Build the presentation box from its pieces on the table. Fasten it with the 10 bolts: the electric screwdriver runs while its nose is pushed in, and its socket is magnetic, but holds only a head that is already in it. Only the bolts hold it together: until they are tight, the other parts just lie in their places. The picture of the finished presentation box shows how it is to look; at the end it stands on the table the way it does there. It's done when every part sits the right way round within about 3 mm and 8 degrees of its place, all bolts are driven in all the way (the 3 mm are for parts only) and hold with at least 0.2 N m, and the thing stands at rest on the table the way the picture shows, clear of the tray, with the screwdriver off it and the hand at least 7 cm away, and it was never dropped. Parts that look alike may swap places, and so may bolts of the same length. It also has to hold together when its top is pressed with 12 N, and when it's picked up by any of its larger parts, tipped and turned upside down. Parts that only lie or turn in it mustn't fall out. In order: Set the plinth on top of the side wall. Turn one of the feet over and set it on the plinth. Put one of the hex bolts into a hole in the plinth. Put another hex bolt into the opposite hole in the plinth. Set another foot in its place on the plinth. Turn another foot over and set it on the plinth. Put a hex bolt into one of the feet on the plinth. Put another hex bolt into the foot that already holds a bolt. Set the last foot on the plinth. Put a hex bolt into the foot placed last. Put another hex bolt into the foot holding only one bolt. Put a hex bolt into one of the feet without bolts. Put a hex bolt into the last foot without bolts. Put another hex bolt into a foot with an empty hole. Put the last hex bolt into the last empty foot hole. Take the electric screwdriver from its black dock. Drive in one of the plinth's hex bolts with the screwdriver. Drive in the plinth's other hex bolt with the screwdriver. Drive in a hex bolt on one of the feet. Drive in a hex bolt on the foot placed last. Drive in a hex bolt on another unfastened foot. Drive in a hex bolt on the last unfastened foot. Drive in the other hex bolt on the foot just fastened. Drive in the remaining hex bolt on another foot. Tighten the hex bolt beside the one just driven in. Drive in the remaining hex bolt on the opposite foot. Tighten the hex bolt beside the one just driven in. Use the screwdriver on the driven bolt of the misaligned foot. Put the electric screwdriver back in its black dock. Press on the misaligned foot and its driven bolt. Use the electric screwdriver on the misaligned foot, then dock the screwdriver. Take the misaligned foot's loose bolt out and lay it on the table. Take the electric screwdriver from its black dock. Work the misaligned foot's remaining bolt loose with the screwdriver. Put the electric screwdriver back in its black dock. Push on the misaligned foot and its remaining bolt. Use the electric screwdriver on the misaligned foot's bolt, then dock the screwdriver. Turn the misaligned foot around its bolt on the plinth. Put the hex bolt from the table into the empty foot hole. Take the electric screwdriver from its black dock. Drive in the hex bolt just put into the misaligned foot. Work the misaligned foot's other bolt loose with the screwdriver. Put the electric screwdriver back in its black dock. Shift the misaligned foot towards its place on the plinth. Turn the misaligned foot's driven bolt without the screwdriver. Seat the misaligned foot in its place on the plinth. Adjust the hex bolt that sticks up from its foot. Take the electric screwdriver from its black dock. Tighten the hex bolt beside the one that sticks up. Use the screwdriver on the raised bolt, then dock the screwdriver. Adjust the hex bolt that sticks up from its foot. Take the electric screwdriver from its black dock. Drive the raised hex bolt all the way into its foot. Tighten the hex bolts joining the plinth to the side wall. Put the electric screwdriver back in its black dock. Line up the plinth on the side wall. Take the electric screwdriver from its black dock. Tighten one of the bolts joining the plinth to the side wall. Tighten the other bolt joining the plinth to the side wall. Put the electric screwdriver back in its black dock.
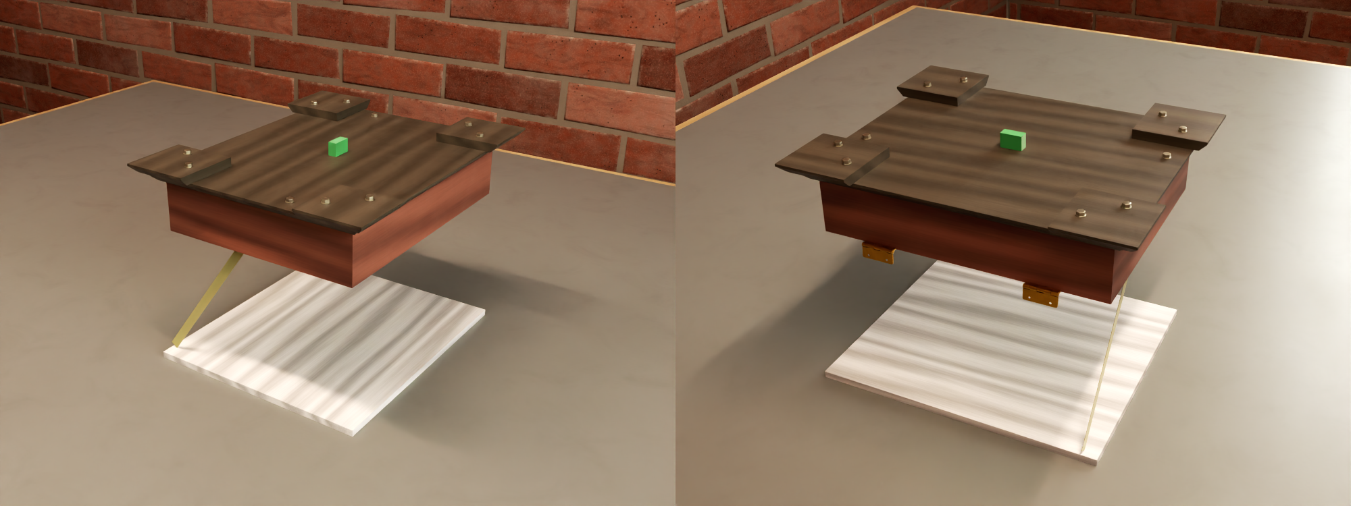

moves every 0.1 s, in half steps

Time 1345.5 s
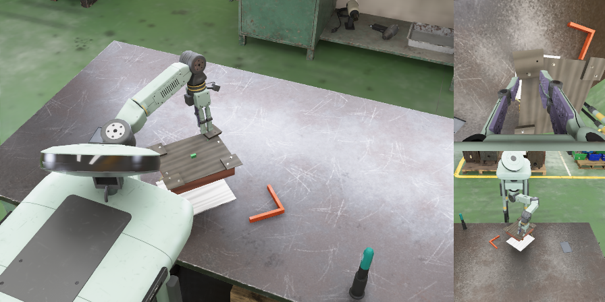C544 R473800602511598484551481416038e412763543

hold
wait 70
R500502502500498500497
R498504502498496498500
R497508505495494497500
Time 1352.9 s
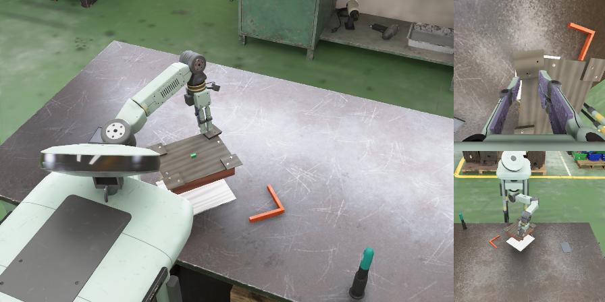C544 R473800602511598484552480417035e412764544

R495510507493490497500
R495512509493490497500
R495512507493490497500
R495512505495492497500
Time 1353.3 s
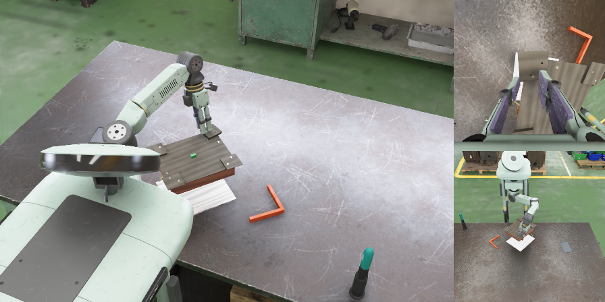C544 R472803603515597480557475422035e412766544

R496510503
R500510502
R502510500
R500508500
